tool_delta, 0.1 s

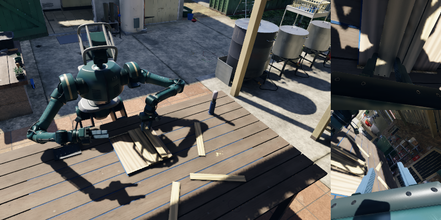R -252 859 886, 99 0 15, 8 -87 -49, 54. L -64 1050 1157, -15 98 -9, -86 -17 -49, 39. Base. Camera 1104, 4 61 79, 100 -6 0

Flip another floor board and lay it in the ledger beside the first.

R500500500500500500500 L498498503500500500491 B500500500
